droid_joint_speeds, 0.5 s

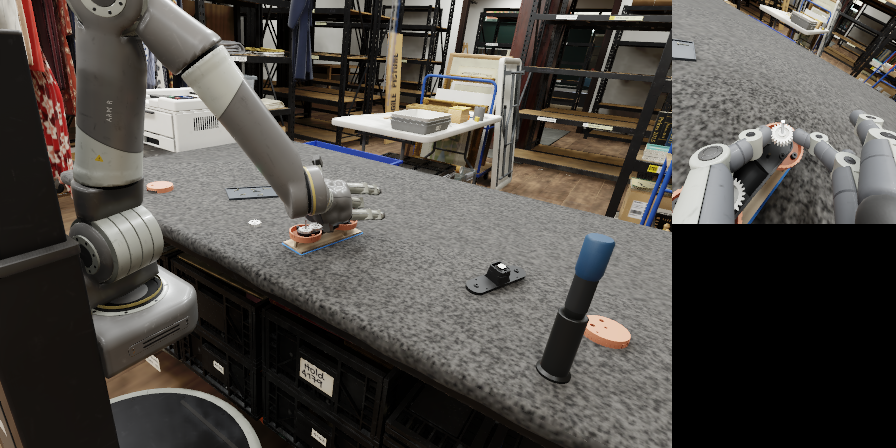R joints 79 2 34 140 76 62 -83, 524 -148 67, 85 29 -44, 45 -85 30, 26, tips 0 -28 175, 30 94 177, 0 21 176, -30 95 176. Torso joints 464. Base. Camera -236 -680 427, 75 53 -40, 60 -80 7

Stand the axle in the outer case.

[-0.01, 0.03, 0.00, 0.00, 0.00, 0.00, -0.03, 0.93, 0.000, 0.004, 0.000, 0.000, 0.000, 0.000, 0.000, -0.003, -0.002, 0.000, 0.000, 0.000, 0.000, 0.000, 0.000, 0.000]
